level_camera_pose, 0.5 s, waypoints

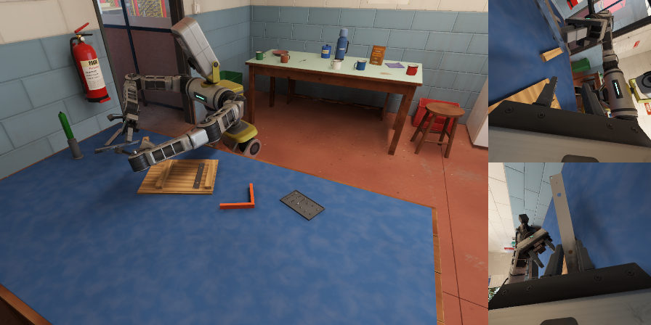R -528 606 1100, 15 41 -90, -55 79 27, 25. L -427 600 1027, -22 28 93, 54 -76 36, 46. Base. Camera 734, 0 55 84, 100 1 0
R368652525515541410445579527025 L393650507478528593554424536046 B500500500

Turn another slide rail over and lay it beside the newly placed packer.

R382643533521504402494600503000 L384644508446504584514402514046
